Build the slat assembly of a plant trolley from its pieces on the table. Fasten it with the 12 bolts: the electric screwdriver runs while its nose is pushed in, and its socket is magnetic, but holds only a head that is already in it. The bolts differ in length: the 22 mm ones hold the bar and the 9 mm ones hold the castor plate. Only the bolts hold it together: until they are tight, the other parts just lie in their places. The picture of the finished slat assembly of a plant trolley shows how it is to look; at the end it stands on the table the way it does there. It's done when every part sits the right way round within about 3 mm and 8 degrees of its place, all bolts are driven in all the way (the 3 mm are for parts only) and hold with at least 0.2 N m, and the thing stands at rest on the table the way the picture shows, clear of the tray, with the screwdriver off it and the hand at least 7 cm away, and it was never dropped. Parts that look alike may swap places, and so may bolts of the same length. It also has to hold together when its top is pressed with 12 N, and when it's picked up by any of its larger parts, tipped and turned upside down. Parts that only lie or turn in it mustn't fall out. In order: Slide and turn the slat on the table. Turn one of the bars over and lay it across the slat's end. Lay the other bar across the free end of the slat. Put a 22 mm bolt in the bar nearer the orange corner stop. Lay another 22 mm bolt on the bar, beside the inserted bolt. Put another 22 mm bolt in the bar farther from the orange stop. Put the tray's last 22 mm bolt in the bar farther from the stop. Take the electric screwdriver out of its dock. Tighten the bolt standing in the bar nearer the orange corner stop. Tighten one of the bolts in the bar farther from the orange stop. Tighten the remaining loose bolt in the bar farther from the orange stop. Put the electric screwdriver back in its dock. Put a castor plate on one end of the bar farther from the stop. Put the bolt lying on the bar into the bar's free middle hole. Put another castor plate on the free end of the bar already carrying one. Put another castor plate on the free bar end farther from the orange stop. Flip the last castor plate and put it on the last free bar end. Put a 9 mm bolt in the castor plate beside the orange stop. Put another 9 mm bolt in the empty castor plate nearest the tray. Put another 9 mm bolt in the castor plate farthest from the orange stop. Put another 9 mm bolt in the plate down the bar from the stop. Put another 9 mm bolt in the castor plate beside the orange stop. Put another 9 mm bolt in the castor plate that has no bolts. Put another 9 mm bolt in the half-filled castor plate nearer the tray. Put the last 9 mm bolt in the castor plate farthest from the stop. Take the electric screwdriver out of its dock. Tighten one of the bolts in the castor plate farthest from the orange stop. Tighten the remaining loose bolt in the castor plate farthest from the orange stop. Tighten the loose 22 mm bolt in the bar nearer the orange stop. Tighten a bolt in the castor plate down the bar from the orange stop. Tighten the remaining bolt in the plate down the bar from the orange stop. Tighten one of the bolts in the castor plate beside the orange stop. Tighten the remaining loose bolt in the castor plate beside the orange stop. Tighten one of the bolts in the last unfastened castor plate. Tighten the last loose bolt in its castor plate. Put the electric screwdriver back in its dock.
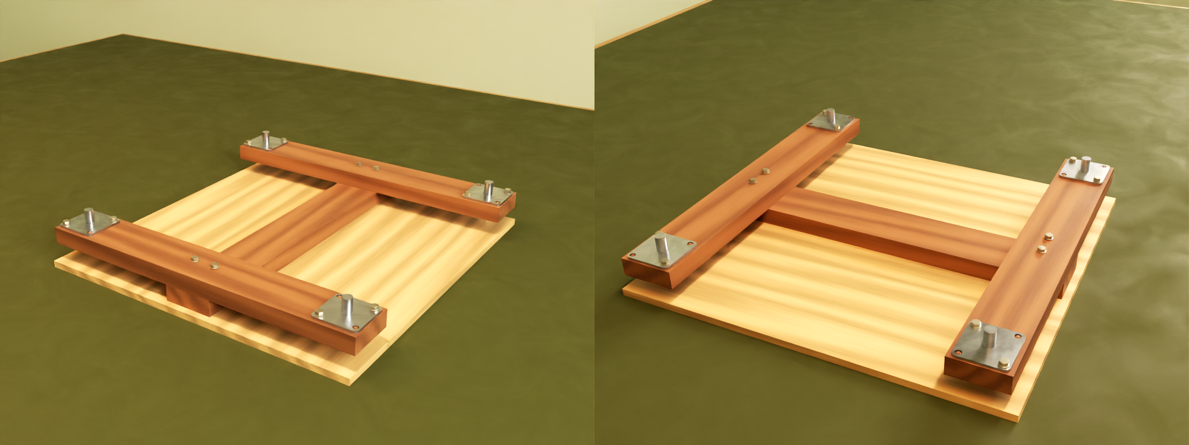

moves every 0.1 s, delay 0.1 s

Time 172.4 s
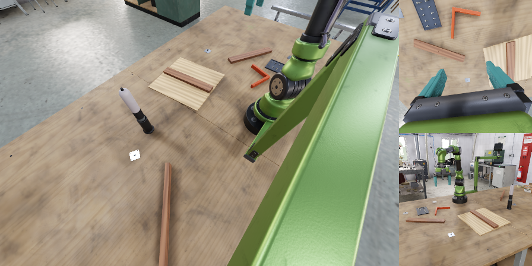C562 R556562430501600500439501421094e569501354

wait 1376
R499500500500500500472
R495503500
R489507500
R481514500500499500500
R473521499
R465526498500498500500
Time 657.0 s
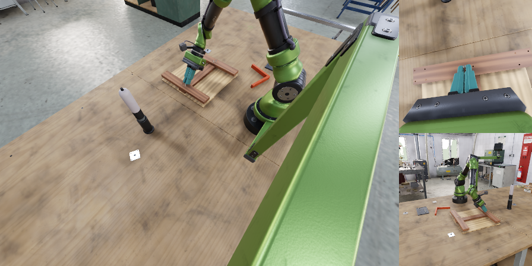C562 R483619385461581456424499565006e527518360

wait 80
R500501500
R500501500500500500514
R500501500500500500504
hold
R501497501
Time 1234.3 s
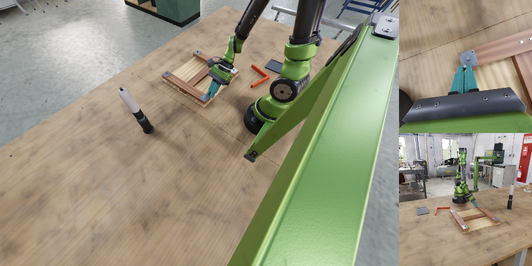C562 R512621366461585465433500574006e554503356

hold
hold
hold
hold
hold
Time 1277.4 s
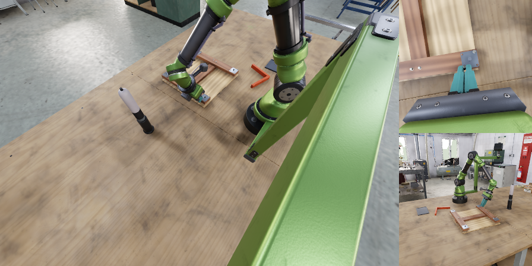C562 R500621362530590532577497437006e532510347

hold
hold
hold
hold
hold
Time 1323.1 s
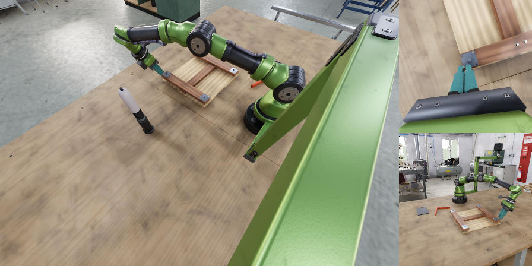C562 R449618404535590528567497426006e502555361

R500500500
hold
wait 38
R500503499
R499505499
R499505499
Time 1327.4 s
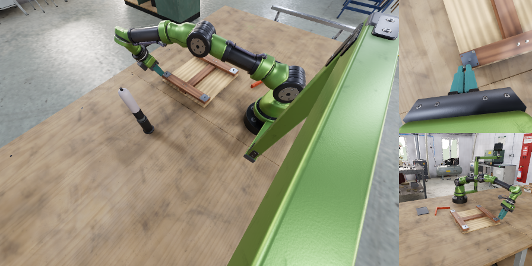C562 R449619404535590528567497426006e502555361

R500503499
R500502499
R499501499
R500501499
R502501500
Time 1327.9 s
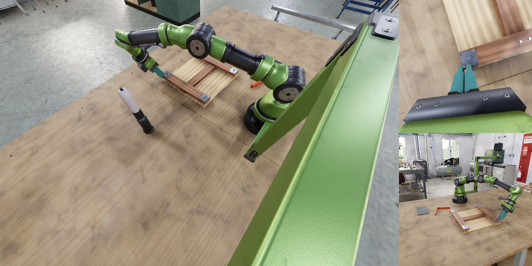C562 R449620403535590528567497426006e501556361

R501500501
R500500502500500500500
R500501501
R500501500
R500501499
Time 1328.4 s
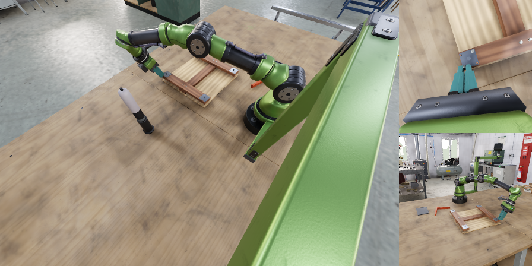C562 R449621404534590528567497426006e501556361

R500501500
hold
hold
hold
hold
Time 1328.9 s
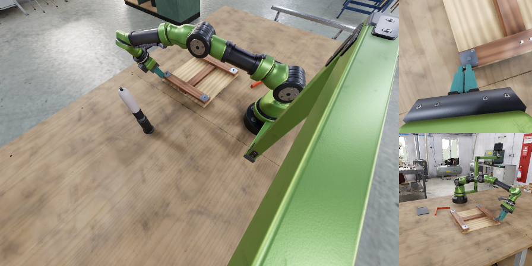C562 R449621403534590528567497426006e501556361

hold
hold
hold
hold
hold
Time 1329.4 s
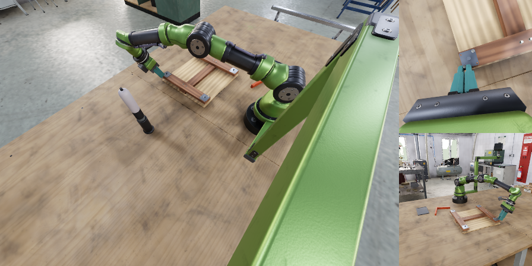C562 R449621403534590528567497426006e501556361

hold
hold
hold
hold
hold
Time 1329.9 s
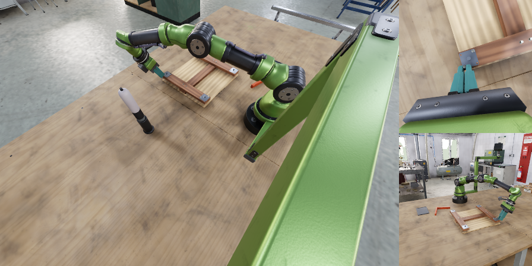C562 R449621403534590528567497426006e501556361

hold
hold
hold
hold
hold
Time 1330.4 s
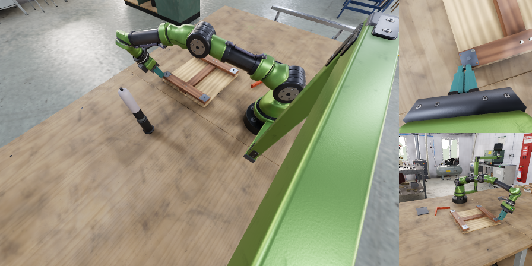C562 R449621403534590528567497426006e501556361

hold
hold
hold
hold
hold
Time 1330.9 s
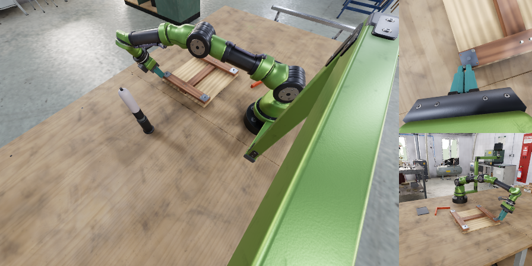C562 R449621403534590528567497426006e501556361

hold
hold
hold
hold
hold
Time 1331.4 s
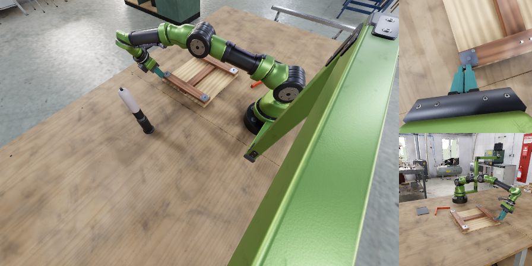C562 R449621403534590528567497426006e501556361

hold
hold
hold
hold
hold
hold
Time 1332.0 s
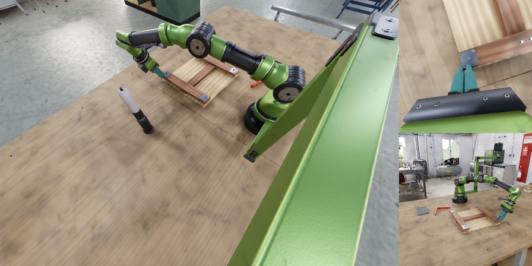C562 R449621403534590528567497426006e501556361

hold
hold
hold
hold
hold
hold
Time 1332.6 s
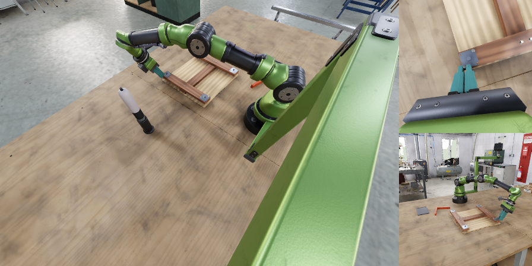C562 R449621403534590528567497426006e501556361

hold
hold
hold
hold
hold
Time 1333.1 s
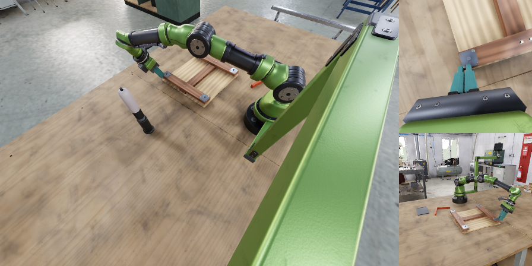C562 R449621403534590528567497426006e501556361

hold
hold
hold
hold
hold
hold
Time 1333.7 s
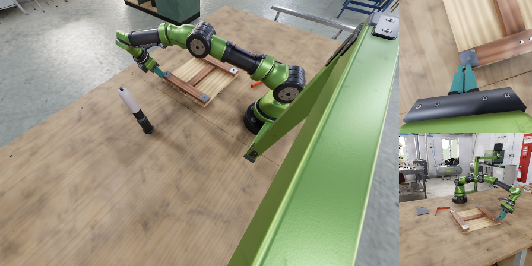C562 R449621403534590528567497426006e501556361

hold
hold
hold
hold
hold
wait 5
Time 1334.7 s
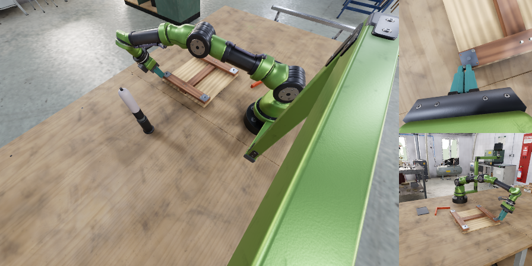C562 R449621403534590528567497426006e501556361

hold
hold
hold
hold
hold
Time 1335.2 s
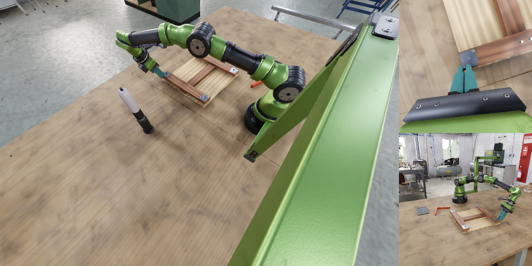C562 R449621403534590528567497426006e501556361

hold
hold
hold
hold
hold
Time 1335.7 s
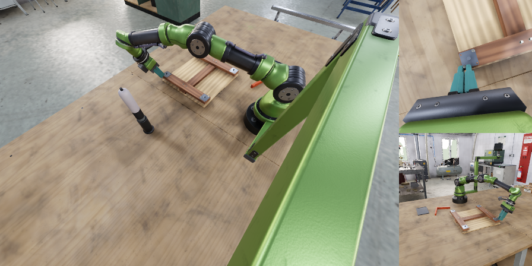C562 R449621403534590528567497426006e501556361

R500501500
R500502500500500500515
R500501500500500500504
R500500500
R500496499
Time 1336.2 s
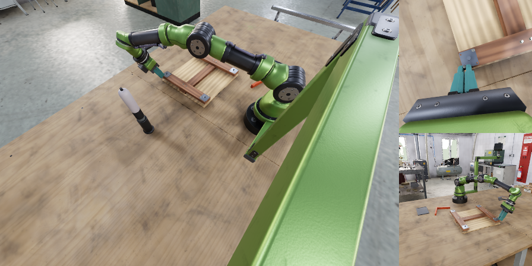C562 R449621403534590528567497426010e501556361

R501491496501501501540
R503488489503502503540
R505488481505504505540
R509489471507507508540e517455486
R513490463508510511537
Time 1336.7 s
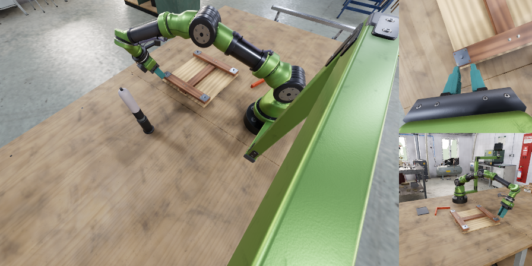C562 R451616397530590532564506423033e504546358

R516491457509512514500
R517493454509513516500
R519495454509514517500
R520495454508516519500
R518494453507517522500
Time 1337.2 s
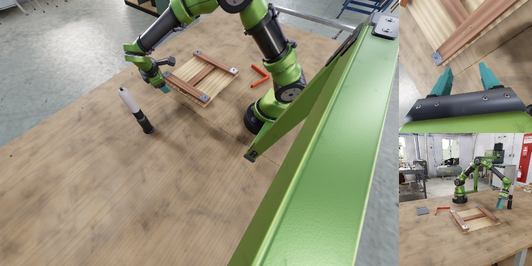C562 R460612373512590542539535415062e518522345

R515492452505518524500
R510491452503519527500
R504491452500519529500
R497491452497519531500
R491491452494520532500e515494484
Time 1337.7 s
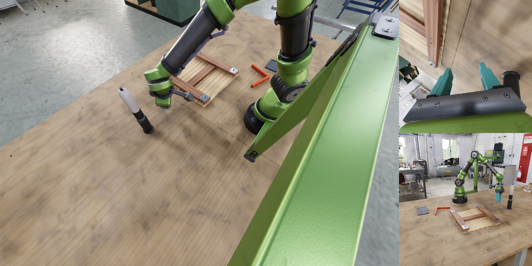C562 R465607347482586548487546412062e533509330

R486491451490519531500e508497492
R482491453488516529500e501500496
R479493460489513525500e494503497
R479496470490511519500
R480498482491507513500e490506498
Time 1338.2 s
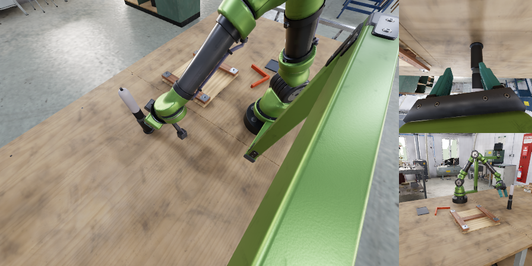C562 R456603322452576543445512418062e537508325

R484501492494504508500
R489501500
R493502503
R497501503500500501500
hold
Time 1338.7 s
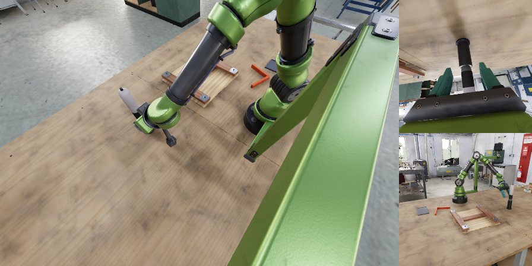C562 R449603320447574541440500420062e533510324

hold
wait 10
R499500500500500500484
R497500502
R495500504
R491500507
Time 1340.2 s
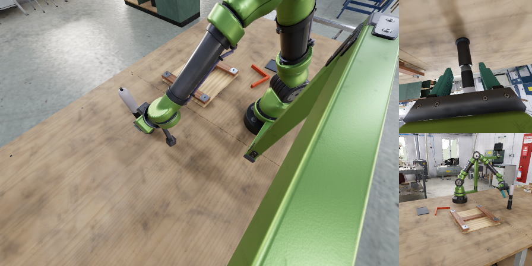C562 R449603320446574541440500420054e532510324

R488500509
R488500510
R489500509
R492499507
R495500505
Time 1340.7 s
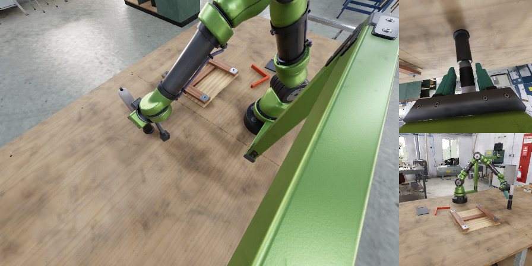C562 R443603325446574541440500420046e529512326

hold
hold
R500500500500500500460
R500500500500500500460
R500500500500500500460
hold
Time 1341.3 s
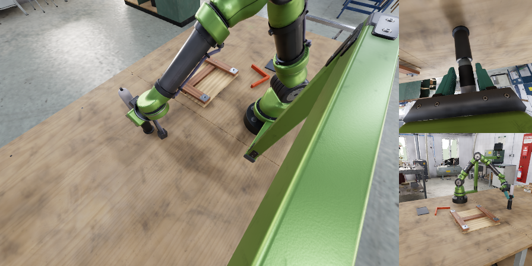C562 R442603326446574541440500420046e529512326

R500500500500500500460
R500500500500500500490
R500500500500500500490
R500500500500500500490
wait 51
R501497500
R501493500
R501486500
R500477499
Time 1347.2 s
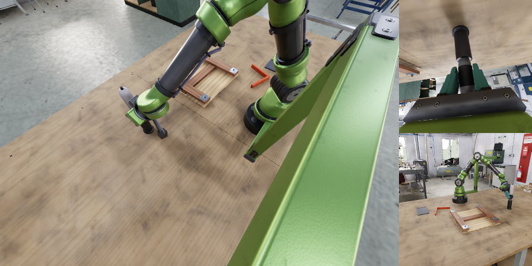C562 R442602326446574540440500420034e529512327

R499469499
R498465499
R498465502
R498468508500501500500
R497476517500503500500
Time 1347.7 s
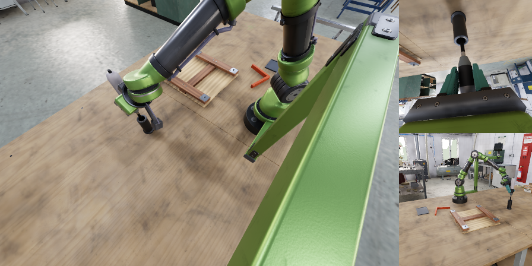C562 R442587326447574540440500420034e536508329

R496485527500504500500
R496493538500505500500
R496501546500505500500
R498505551501506501500
R501505551501507500500
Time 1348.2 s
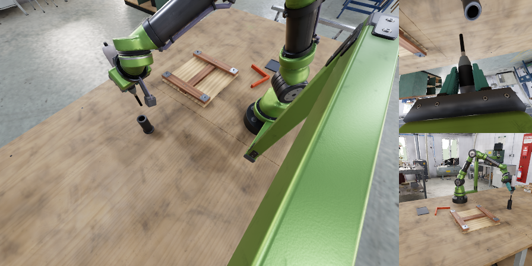C562 R439580343450575544434500425034e538506334

R503504551500507500500
R504504552500506500500
R506506553500506500500
R506506551500506501500
R508506551501507501500
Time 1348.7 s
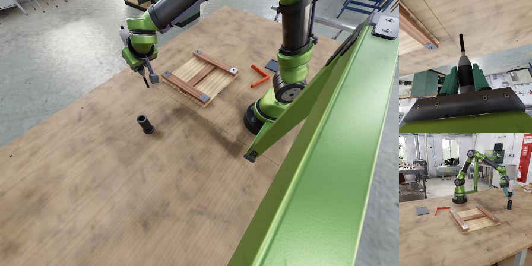C562 R441584372456575550425500434034e537507341

R511505550501507500500
R513505547500506500500
R513507544500505501500
R512508536501504500500
R510508525501503500500
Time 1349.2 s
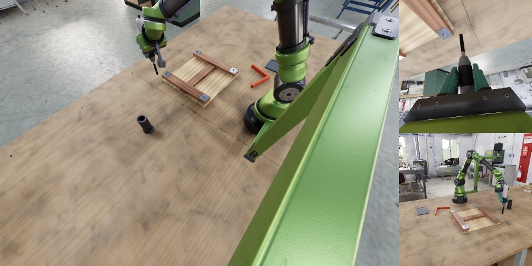C562 R447588398462574555418500443034e535509348

R506507514500502500500
R504506507
R502503502
hold
hold
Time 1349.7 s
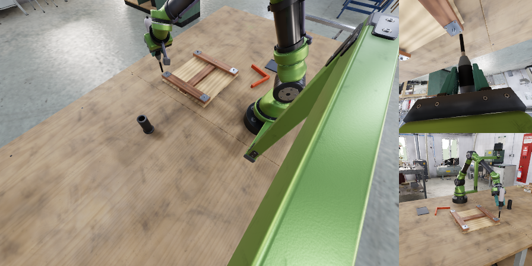C562 R450592406464574556416500446034e534510350

hold
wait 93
R500501500
R500503501
R501504501
R501503501
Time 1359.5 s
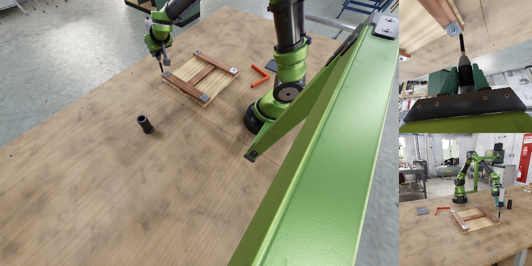C562 R450592406464574556416500445034e534510350

R500503500
R500502500
R500502500
R501503500
R501504499500501500500
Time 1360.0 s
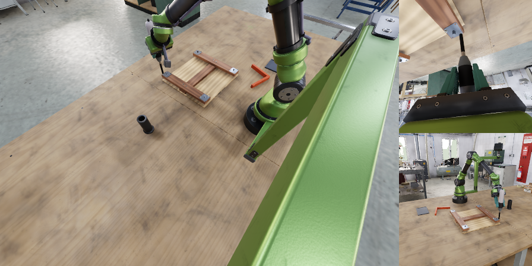C562 R450594407463574556416500445034e533511350

R501505500
R500506500
R500506500
hold
hold
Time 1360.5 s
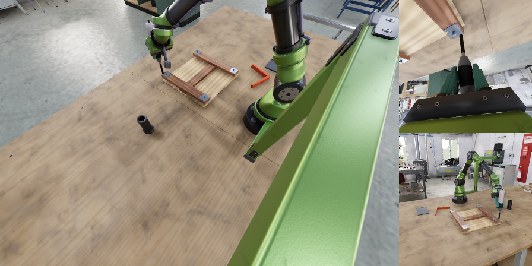C562 R450595407464574557416500446034e532511350

R500505500
hold
hold
R500505500500500500500
hold
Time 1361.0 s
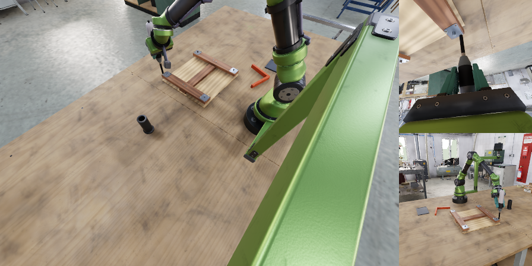C562 R450595407464574557416500446034e532511350

hold
R501505500
hold
hold
R500506500
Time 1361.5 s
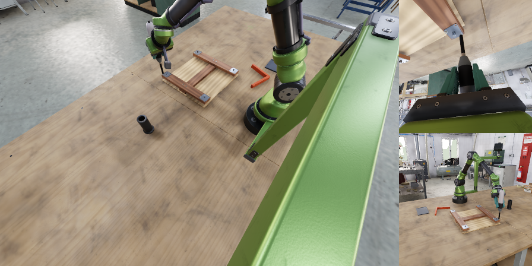C562 R450595407463574557416500446034e532511350

hold
hold
R500506499
hold
hold
hold
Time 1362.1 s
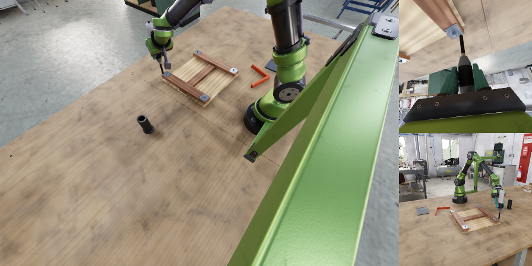C562 R450595406464573557416501446034e532511349

hold
hold
R500507500
hold
hold
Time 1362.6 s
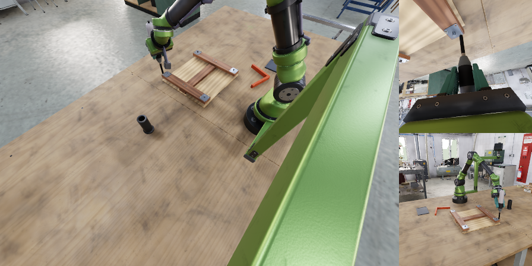C562 R450595406464573557416501446034e532511349

hold
hold
hold
hold
hold
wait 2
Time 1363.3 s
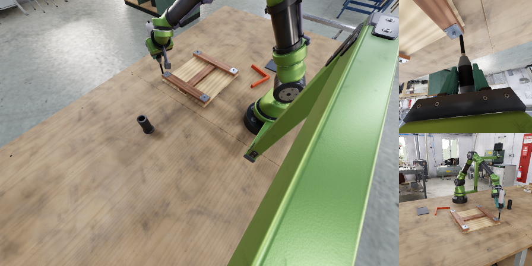C562 R450595406464573557416501446034e532511350

hold
hold
hold
hold
hold
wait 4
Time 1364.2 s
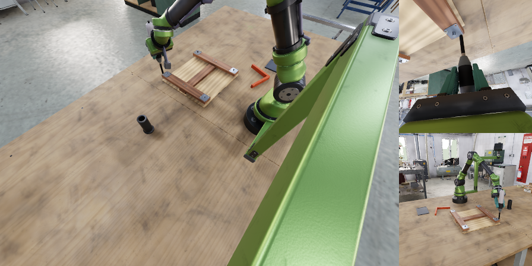C562 R450595407464573557416500446034e532511350

hold
hold
hold
hold
hold
